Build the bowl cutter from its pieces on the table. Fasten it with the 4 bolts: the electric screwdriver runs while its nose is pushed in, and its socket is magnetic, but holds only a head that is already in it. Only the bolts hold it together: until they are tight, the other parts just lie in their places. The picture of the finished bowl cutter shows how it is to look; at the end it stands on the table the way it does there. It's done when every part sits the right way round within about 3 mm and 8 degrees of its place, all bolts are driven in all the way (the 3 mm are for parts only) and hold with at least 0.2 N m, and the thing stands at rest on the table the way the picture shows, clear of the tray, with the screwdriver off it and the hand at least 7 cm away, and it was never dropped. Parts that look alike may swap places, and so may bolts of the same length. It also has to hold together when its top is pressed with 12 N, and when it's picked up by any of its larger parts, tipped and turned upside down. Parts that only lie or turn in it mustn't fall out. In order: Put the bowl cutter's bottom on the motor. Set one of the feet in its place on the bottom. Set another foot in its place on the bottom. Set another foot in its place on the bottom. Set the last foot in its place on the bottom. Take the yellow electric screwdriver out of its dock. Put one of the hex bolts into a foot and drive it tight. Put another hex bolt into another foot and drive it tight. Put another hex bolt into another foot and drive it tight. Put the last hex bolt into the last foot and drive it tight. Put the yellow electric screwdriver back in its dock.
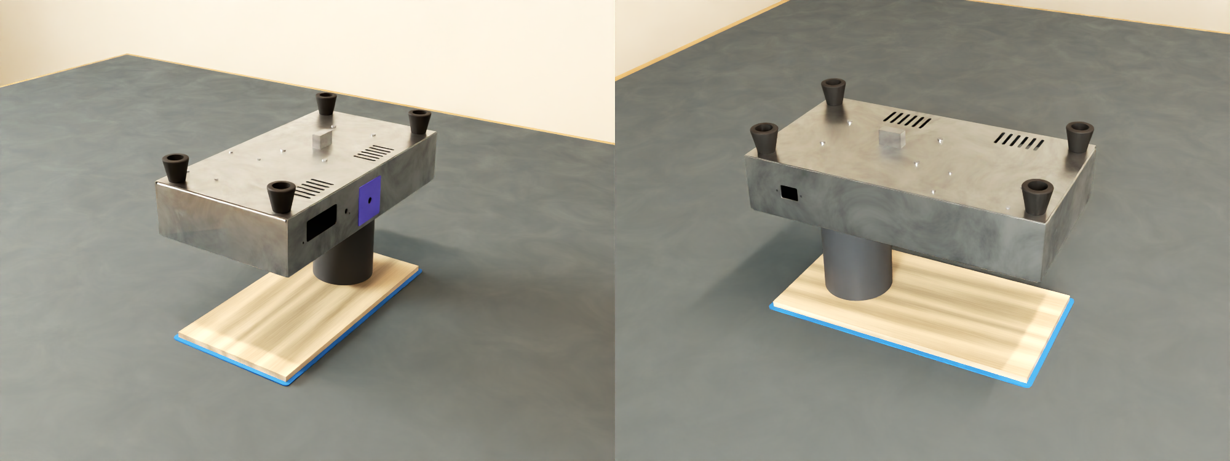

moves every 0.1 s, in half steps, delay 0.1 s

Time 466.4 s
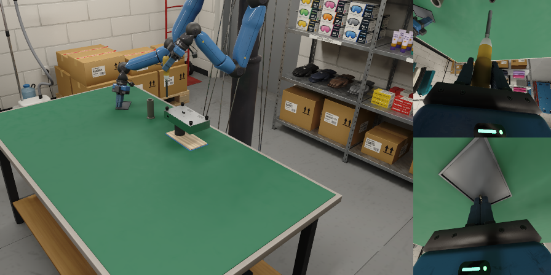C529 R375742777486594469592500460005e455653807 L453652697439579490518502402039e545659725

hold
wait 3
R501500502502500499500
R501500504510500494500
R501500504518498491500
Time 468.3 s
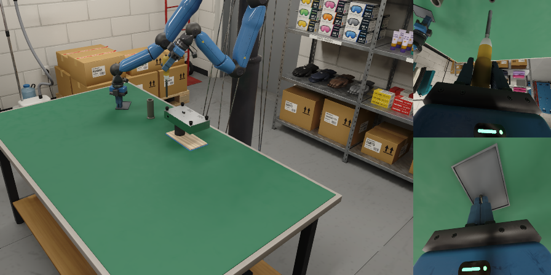C529 R376743778501600500598499481005e443645798 L453652697439579490518502402039e545659725

hold
hold
R502502499
R502504499
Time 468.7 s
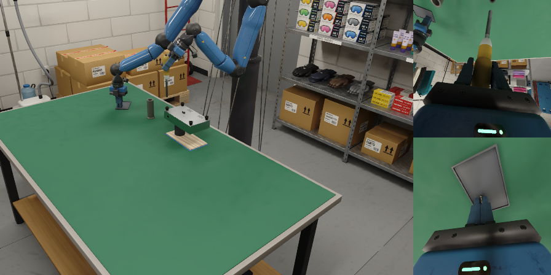C529 R376743778500600500598500481005e443645798 L453652697439579490518502402039e545659725

R500504500
R500506500
R500500500
hold
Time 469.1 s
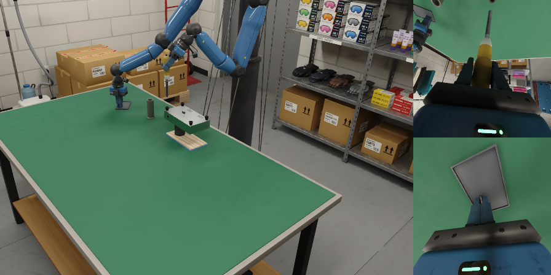C529 R377743778500600500598500481005e443644798 L453652697439578490518502402039e545659725

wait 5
R500500500500500500495
hold
hold
hold
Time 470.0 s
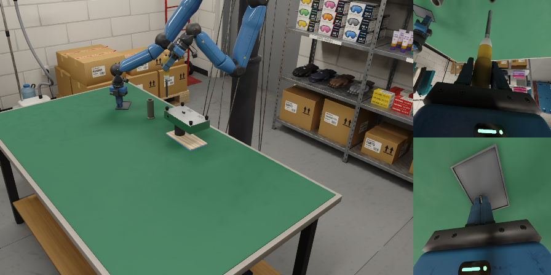C529 R377743778501600500598499481005e443645798 L453652697439579490518502402039e545659725

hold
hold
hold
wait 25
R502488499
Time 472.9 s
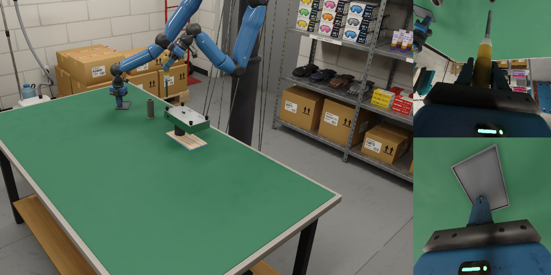C529 R377743778500600500598500481002e443645798 L453652697439579490518502402039e545659725

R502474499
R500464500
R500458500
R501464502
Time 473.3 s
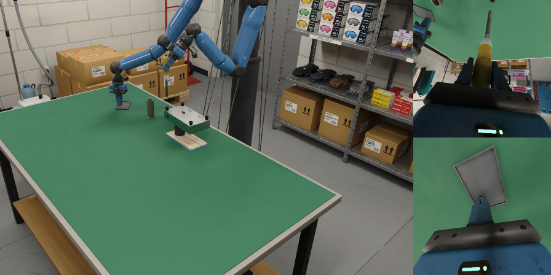C529 R377738778500600500598500481002e447648799 L453652697439579490518502402039e545659725

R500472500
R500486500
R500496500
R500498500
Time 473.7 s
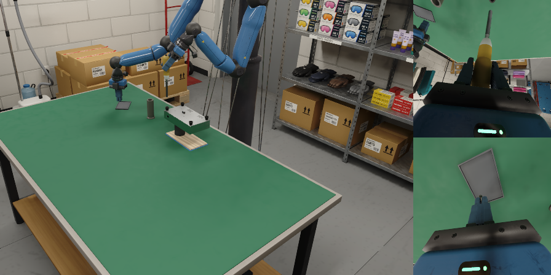C529 R377732778501600500598499481002e450649800 L453652697439579490518502402039e545659725

hold
hold
B499500500
B491500500
B476501500
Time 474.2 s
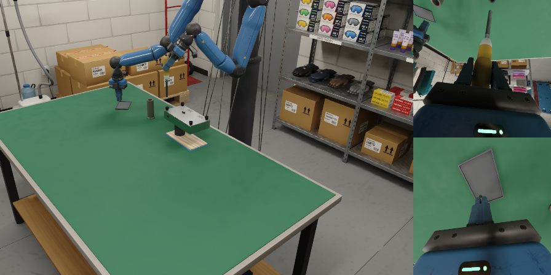C529 R377732778501600500598499481002e450649800 L453652698439579490518502402039e545659725

B461501500
B453501500
B453501499
B461502499
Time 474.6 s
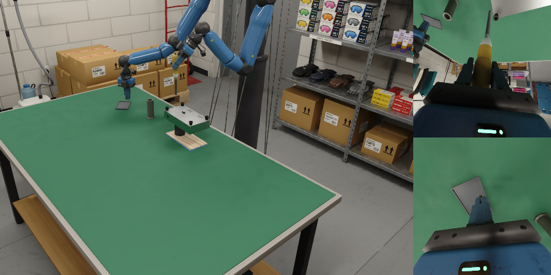C529 R390732790501600500598499481002e461649810 L467652709439579490518502402039e556659735

B475501500
hold
hold
hold
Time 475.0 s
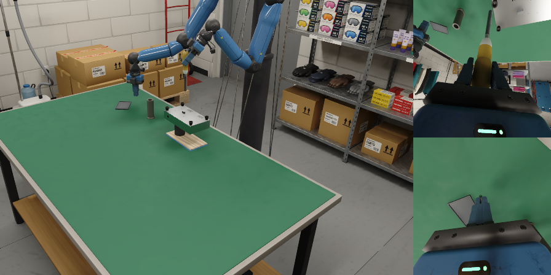C529 R398732796500600499598500481002e471649818 L475652716438578490518502402039e566659743

hold
hold
hold
hold
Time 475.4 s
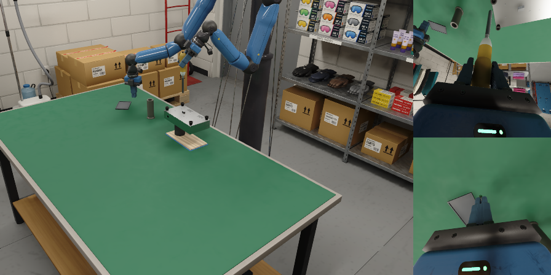C529 R397732795501600500598499481002e470649817 L473652715439579490518502402039e565659742

hold
hold
hold
B500500500
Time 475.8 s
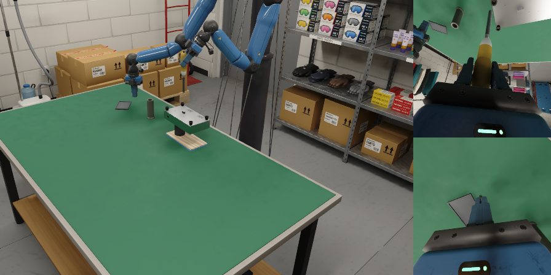C529 R397733795501600500598499481002e470649818 L473652715439579490518502402039e565659743

hold
hold
hold
hold
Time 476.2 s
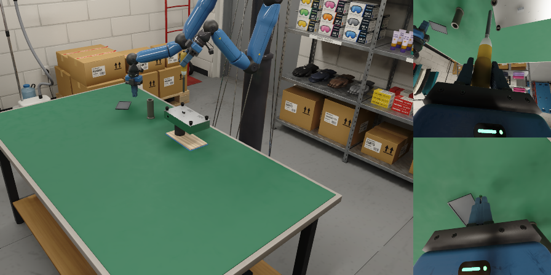C529 R397732796500600500598500481002e470649818 L474652715439578490518502402039e565659743

hold
hold
hold
hold
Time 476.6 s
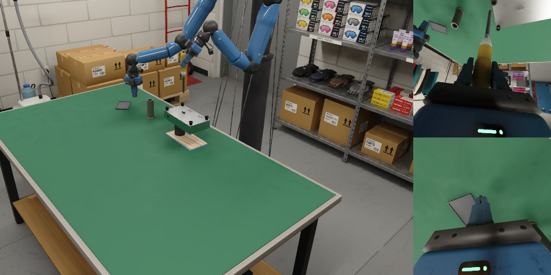C529 R397732795501600500598499481002e470649818 L473652715439579490518502402039e565659743

hold
hold
hold
hold
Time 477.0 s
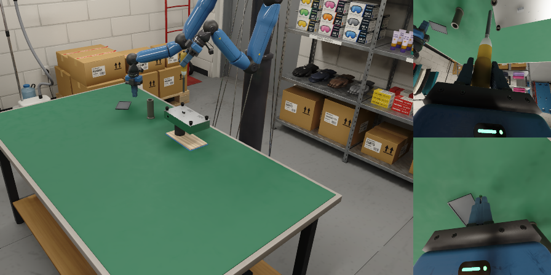C529 R397732796501600500598499481002e470649818 L474652715439579490518502402039e565659743

hold
hold
hold
hold
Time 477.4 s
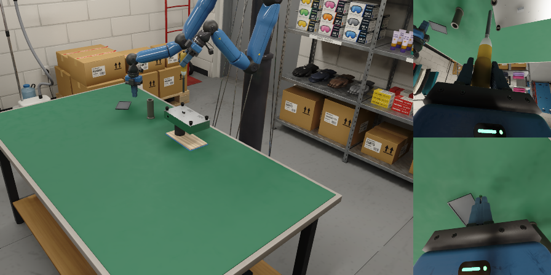C529 R397732796501600500598499481002e470649818 L473652715439579490518502402039e565659743

hold
hold
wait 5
R503498497498500501500 L502498499
R512492482493502509500 L507496491
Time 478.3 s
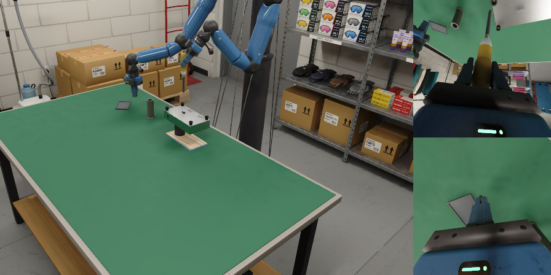C529 R397732796501600500598499481002e470649818 L473652715439579490518502402039e565659743

R526482464485506517500 L513494484500498500500
R546474443477512518500 L516494481
R559468427469516514500 L518494480
R565468420464520508500 L520494475500498500500
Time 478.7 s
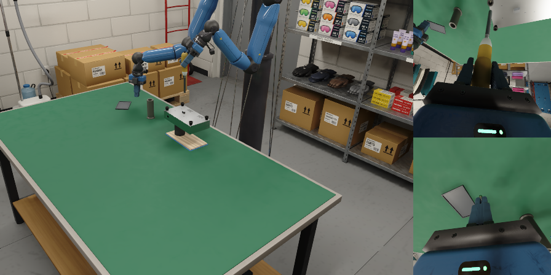C529 R403729788491599489597507475002e483655820 L475652712439579490519502402039e566659742

R563468421461524500500 L521492472500496500500
R563466421458526493500 L522492468500496500500
R566464422458528487500 L525492466500496500500
R569462421457528478500 L527490465500496500500
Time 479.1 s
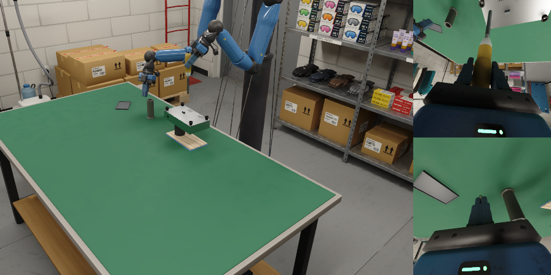C529 R415722773485594468592501460002e499660824 L480651706439579489521502402039e567659740

R571462420457528472500 L527492465500496500500
R569464421456530466500 L525492466500494500500
R568466421458530459500 L525492464497494499500
R569464419459528452500 L523490465497494499500
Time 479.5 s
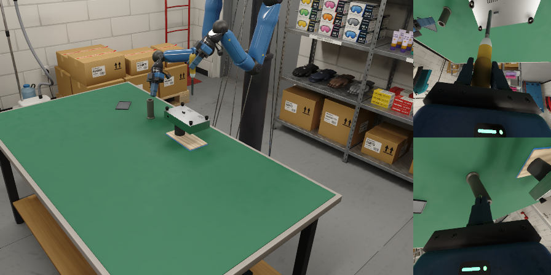C529 R433713753492579440575465444002e508661827 L486649698440579487525502403039e568659738

R571462418461526447500 L523490465500494500500
R570460422466524442500 L525492464500496500500
R570462427469522439500 L526492464500496500500
R568464428472518436500 L526492464500496500500
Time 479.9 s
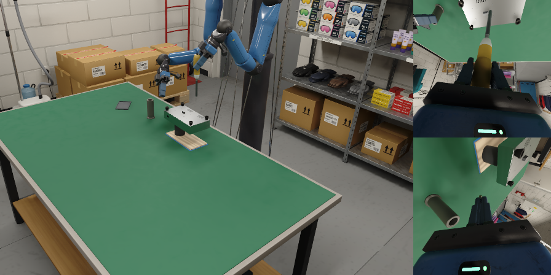C529 R448705735505561421541426446002e510661828 L491648690441579484528502404039e569659736

R566466428476514434500 L525492466500494500500
R569468429481512430500 L522494470
R571468431484510429500 L519494473500496500500
R571470431489506429500 L517494474
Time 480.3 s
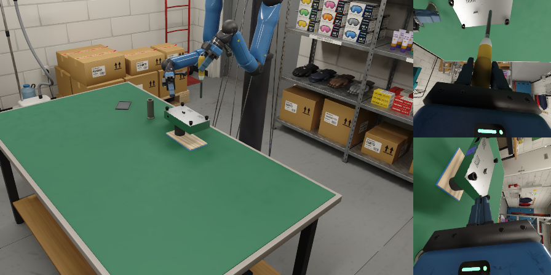C529 R464698719520539410492409458002e509661827 L497646682441579482532502405039e569658733

R572472432493502429500 L518492475500498500500
R571478431497500428500 L517494478500498500500
R569484429503498428500 L516496481
R572490426509496430500 L511496485500498500500
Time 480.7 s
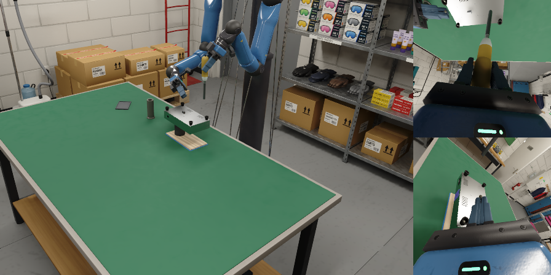C529 R480692704534520408445425463002e506661821 L501645676441579481534502406039e569658730

R573494424512496433500 L509496486
R573500424516496438500 L509496486
R568502423519494445500 L508496488
R556504430518494454500 L506496493
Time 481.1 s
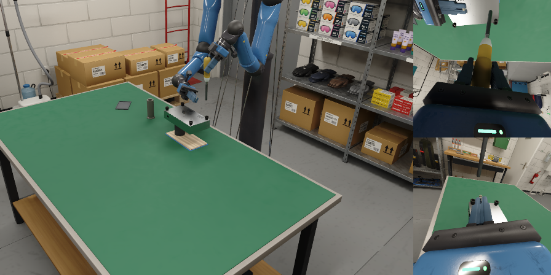C529 R496690688544508411417466456002e503658808 L503645673442579481534502406039e570657728

R542504442516496465500
R530504456514496475500
R520500468509498486500
R511498485506500493500
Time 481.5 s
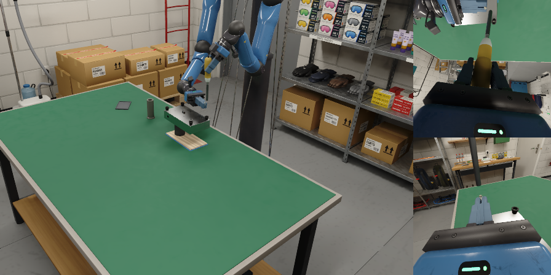C529 R506691674550506413413496450002e501652793 L504645672442579480534502406039e570657728

hold
R501500502
hold
hold
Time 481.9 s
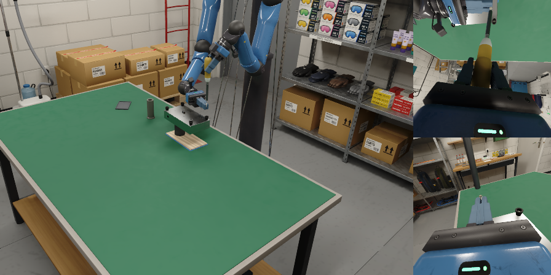C529 R508691672550507414413500450002e501651791 L504645672442579480534502406039e570657728

hold
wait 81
L501500502
L501502502
L501504502
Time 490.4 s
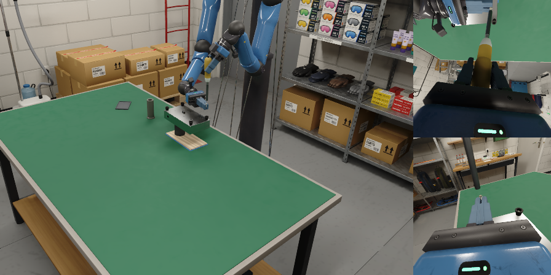C529 R508691672550507414413500450002e501651791 L504645672442579480534502406039e570657728

L500506500
L500506500
L500506500
R500498500 L501506502
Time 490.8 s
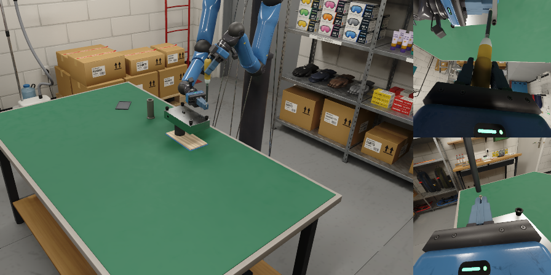C529 R508691672550507414413500450002e501651791 L504647672442579480534502406039e570658729

L501506502
L498506501
L498506501
L501506502
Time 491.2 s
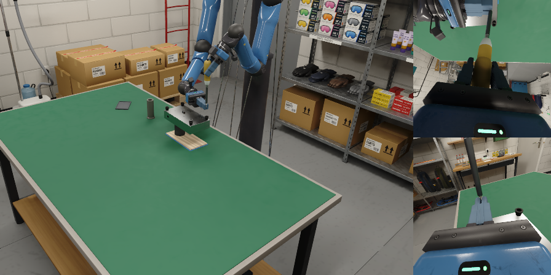C529 R508691672550507414413500450002e501651791 L503649672442579480534502406039e571658730

L501506502
hold
R500496500 L501496502
hold
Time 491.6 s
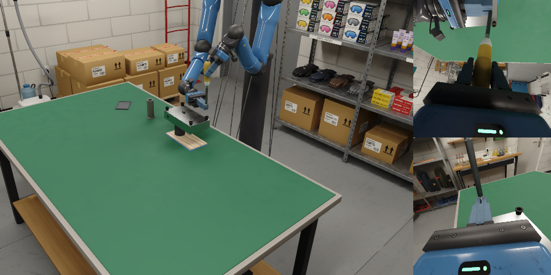C529 R508692672550507414413500450002e501651791 L503649672442579480534502406039e572658730

R501500502500500500500
R501500502
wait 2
L500502500
L501514502
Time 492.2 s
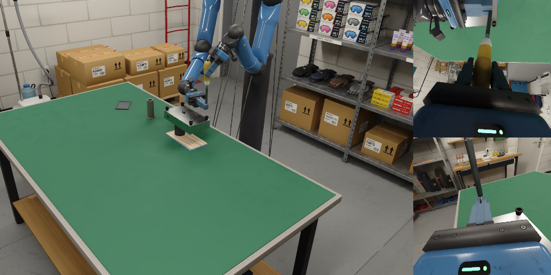C529 R508692672550507414413500450002e501651791 L503649672442579480534502406039e571658730

L501520502
L501516502
hold
L500504500
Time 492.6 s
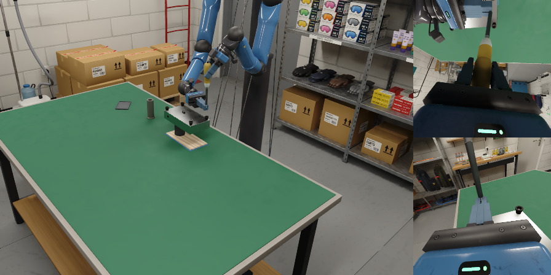C529 R508693672550509414413500450001e501651791 L503651672441579480534502406039e573659732

L500500500
L500494500
L501492502
L501494502
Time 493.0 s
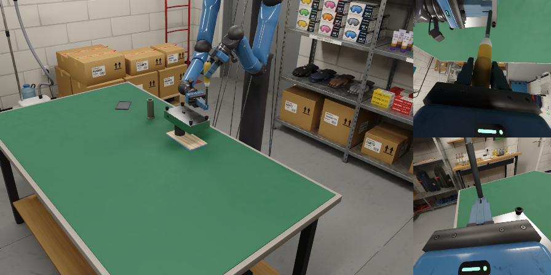C529 R508692672550508414413500450001e501651791 L503650672442579480535502406039e572658731

hold
hold
L501500502
hold
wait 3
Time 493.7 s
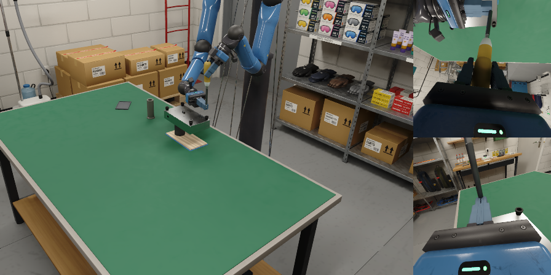C529 R508692672550507414413500450000e501651791 L503650672442579480534502406039e572658731

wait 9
R500500500500500500536
hold
hold
hold
hold
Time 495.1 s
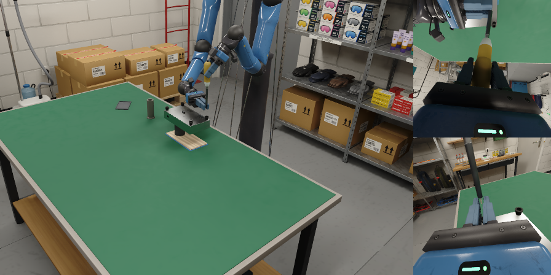C529 R508692672550507414413500450018e501651791 L503650672442579480534502406039e572658731

hold
R501500504503500501500 L501498502
R498506512511500506500 L501506502
R493512520520500512500 L501514502
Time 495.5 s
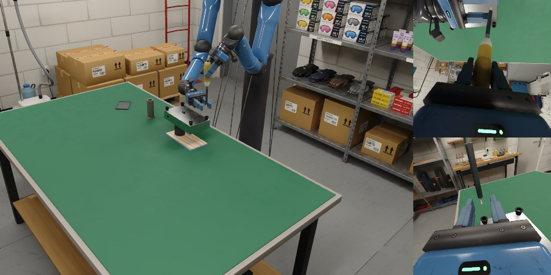C529 R508692672550508414413500450037e501652792 L503650672442579481534502406039e572658731

R491514521525500514500 L501520504
R494516517527500515500 L501526504
R494518513528500517500 L503528501
R497518508527498515500 L504526500
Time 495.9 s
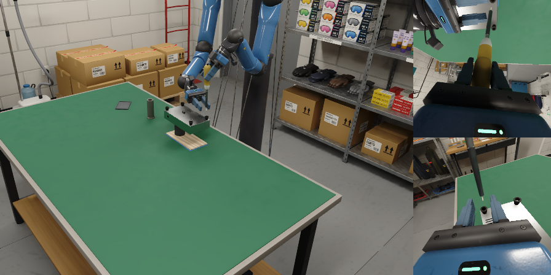C529 R506695677548529417413500450037e503654798 L503655672442579480534502406039e574659734

R498514505522500513500 L504518500
R499510503514500509500 L503510501
R498504501509500505500 L503504501
hold
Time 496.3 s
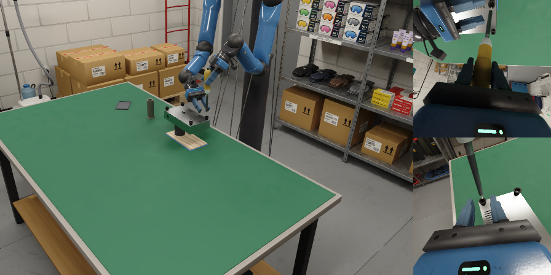C529 R505699678545546423414500450037e503654797 L504660672442579480534502406039e576660737

hold
hold
hold
hold
hold
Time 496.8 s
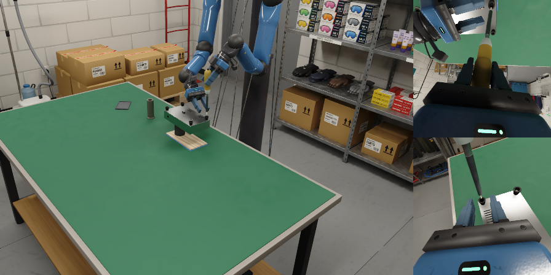C529 R505699678544548424414500450037e503654797 L504660672442579480534502406039e576660737

hold
hold
hold
hold
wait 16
